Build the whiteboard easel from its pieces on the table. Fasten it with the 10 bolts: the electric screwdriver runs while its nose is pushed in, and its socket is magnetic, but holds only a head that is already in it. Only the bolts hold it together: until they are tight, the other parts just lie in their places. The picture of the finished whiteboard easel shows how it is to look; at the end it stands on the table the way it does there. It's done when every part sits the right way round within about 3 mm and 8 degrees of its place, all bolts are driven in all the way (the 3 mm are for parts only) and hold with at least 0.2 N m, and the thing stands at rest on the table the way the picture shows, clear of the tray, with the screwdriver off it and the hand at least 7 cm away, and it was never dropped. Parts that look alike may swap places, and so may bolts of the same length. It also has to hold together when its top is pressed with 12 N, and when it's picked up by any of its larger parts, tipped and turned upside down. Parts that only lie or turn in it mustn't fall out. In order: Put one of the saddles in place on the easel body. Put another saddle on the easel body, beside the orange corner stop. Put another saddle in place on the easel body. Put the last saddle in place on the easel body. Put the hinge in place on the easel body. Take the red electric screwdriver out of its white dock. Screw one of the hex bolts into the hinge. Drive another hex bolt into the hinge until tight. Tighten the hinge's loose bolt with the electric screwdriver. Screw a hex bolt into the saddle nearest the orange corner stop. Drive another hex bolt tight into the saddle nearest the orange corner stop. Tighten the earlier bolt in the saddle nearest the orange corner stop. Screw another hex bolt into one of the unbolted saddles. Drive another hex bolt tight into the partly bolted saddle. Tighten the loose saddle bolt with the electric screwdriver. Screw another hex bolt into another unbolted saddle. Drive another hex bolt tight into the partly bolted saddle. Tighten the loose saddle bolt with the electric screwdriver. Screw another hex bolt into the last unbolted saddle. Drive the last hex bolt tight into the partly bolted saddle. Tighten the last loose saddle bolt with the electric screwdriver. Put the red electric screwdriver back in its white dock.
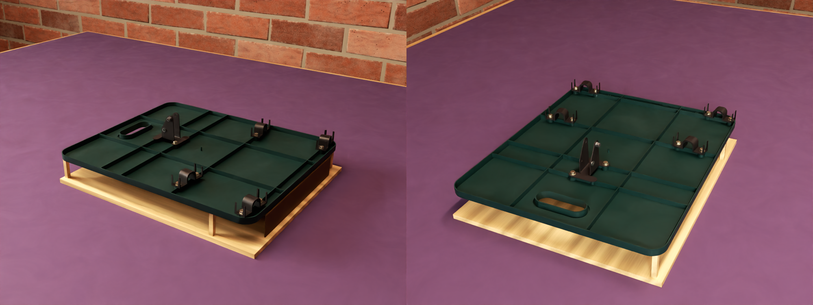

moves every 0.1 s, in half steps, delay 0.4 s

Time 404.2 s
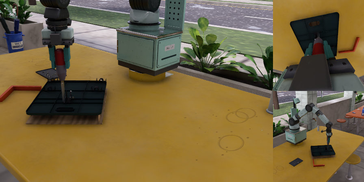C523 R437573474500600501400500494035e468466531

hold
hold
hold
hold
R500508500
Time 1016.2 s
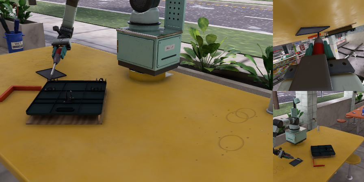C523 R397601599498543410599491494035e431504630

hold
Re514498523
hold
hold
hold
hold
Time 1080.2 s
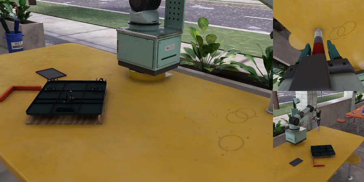C523 R636581486501600499407500464058e572493528

R500450500
R498462499
R498474499
R500482500
R500486500
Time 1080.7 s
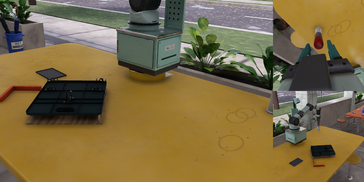C523 R636567486501600499407501464058e570486530

R500490500
R501494498
R501496498
hold
hold
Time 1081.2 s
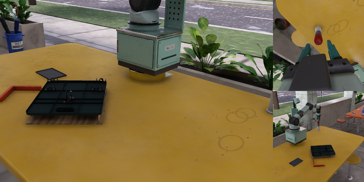C523 R636562486501600499407501464058e570484530

hold
hold
hold
hold
hold
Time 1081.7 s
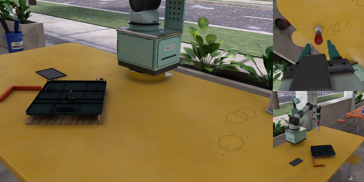C523 R636562486501600499407501464058e570484530

hold
hold
hold
hold
hold
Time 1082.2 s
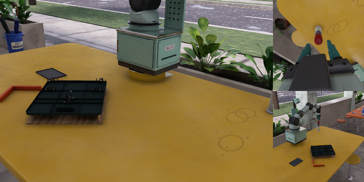C523 R636562486501600499407501464058e570484530

done
